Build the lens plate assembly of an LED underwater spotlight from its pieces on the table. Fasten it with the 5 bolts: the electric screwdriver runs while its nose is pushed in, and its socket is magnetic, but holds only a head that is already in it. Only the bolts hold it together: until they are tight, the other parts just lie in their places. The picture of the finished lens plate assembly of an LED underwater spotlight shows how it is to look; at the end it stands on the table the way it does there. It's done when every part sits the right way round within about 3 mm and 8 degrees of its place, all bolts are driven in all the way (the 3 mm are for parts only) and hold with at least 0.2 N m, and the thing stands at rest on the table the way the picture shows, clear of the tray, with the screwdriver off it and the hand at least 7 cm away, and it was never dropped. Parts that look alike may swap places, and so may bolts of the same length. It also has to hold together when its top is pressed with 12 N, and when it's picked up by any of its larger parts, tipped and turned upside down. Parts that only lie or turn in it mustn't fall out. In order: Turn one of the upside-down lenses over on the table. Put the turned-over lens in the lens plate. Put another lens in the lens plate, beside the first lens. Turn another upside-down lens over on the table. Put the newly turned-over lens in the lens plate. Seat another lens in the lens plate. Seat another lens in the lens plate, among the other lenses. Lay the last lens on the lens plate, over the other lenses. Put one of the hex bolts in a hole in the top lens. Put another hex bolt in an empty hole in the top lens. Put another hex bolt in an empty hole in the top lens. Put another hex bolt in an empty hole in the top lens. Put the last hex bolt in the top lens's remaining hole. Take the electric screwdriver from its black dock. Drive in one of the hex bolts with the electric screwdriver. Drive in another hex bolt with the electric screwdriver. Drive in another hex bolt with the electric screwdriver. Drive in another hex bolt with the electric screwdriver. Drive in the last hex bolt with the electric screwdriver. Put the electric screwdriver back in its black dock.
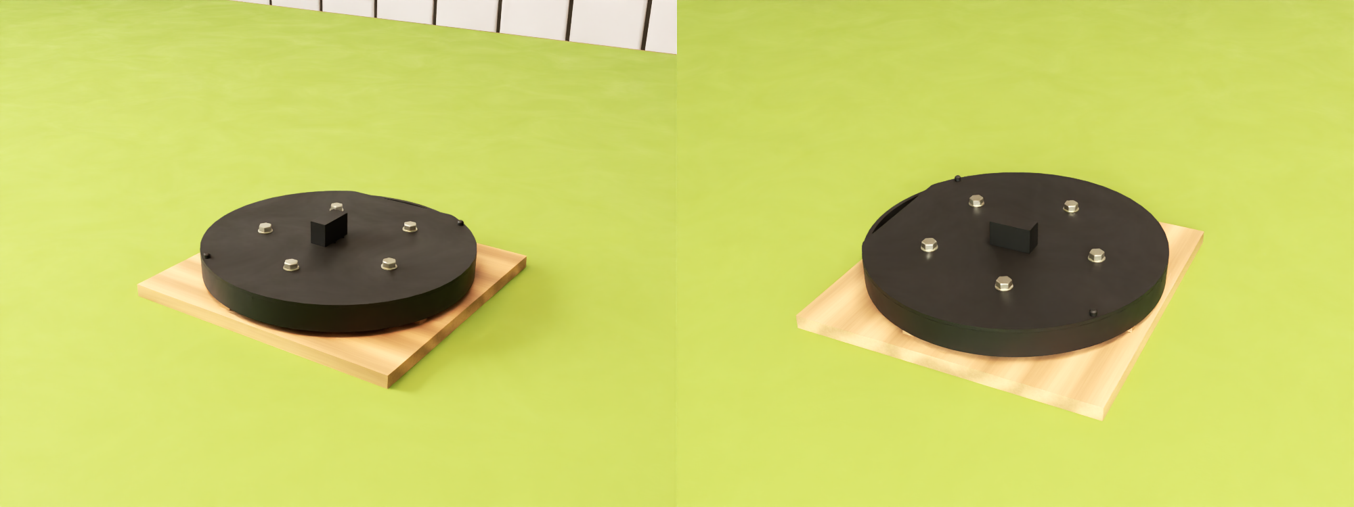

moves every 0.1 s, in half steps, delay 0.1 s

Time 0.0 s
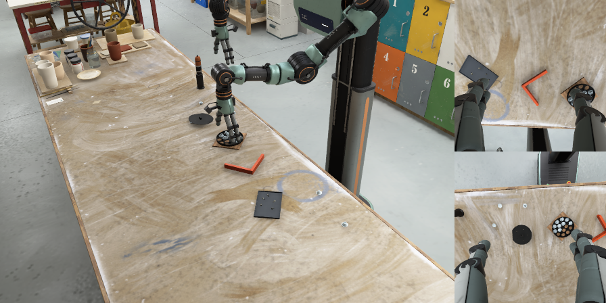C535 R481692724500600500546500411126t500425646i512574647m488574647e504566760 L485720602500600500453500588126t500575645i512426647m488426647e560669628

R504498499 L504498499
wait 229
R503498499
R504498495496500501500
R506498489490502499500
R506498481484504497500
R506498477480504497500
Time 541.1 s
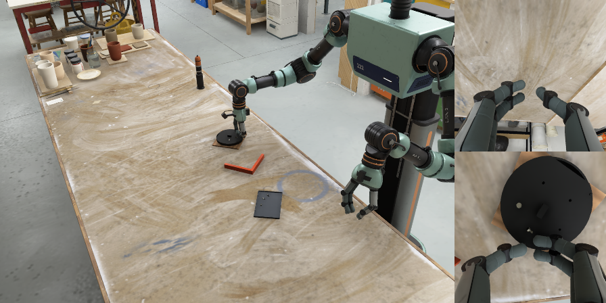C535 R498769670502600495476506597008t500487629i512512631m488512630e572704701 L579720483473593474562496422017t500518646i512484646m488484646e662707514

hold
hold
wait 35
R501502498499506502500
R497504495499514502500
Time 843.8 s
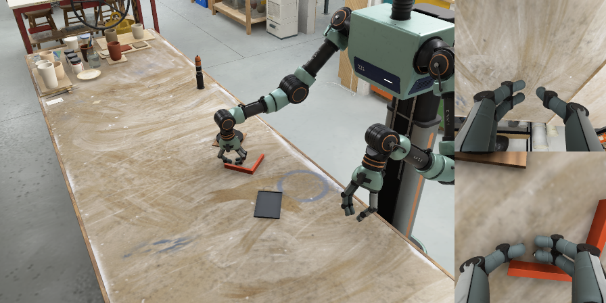C535 R489775626511599511598491480012t500485629i512514631m488514630e555701648 L579720481473593474562496421017t500518646i512484646m488484646e661707511

hold
hold
hold
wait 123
R504498501
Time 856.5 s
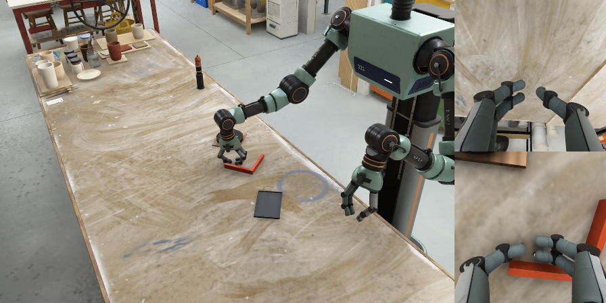C535 R489775626511599511598491480012t500485629i512514631m488514630e555701648 L579720481473593474562496421017t500518646i512484646m488484646e661707511

R506498502
R508496503
R506490502
R506482502
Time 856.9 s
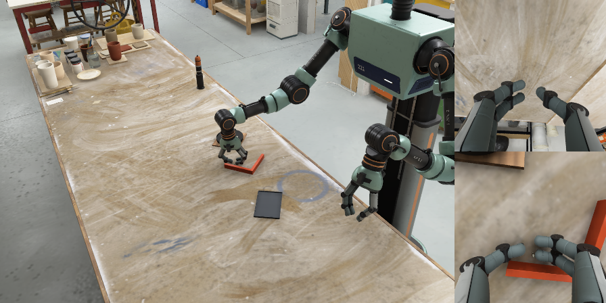C535 R490774626511599511598491480012t500485629i512514631m488514630e556702649 L579720481473593474562496421017t500518646i512484646m488484646e661707511

R504480501
R504482501500502500500
R504486501498510499500
R504492499497520497500
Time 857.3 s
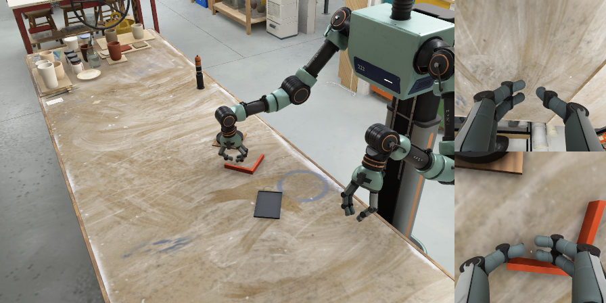C535 R490771626511599511597491479012t500485629i512514631m488514630e557703649 L579720481473593474562496421017t500518646i512484646m488484646e661707511

R503494499495530496500
R503496499495534496500
R504498501493536496500
R503500499493536496500
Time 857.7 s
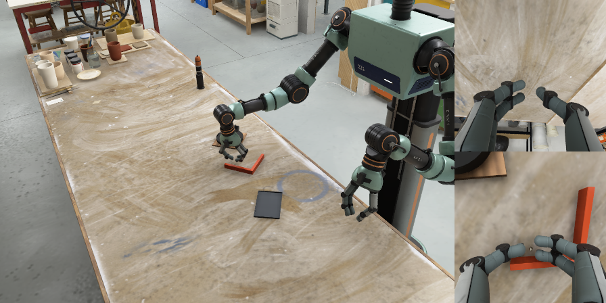C535 R491770625515599504590488459012t500485629i512514631m488514630e556702651 L579720481473593474562496421017t500518646i512484646m488484646e661707511

R503500499492536497500
R504498499492536497500
R504500501492536497500
R503500499492536497500
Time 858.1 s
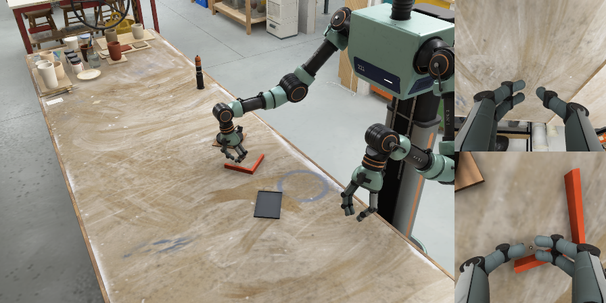C535 R491770625518598495576483438012t500485629i512514631m488514630e556702654 L579720481473593474562496421017t500518646i512484646m488484646e661707511

R503498499492536499500
R504498499492536499500
R506500500492536499500
R506500500492536499500
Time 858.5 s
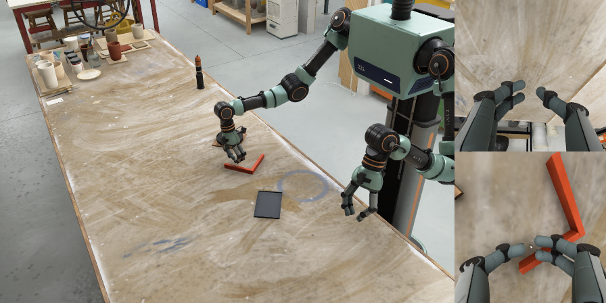C535 R492771624516598485558479421012t500485629i512514631m488514630e557704658 L579720481473593474562496421017t500518646i512484646m488484646e661707511

R506500500491536501500
R504500499493538502500
R504500499493532502500
R504504499494524500500
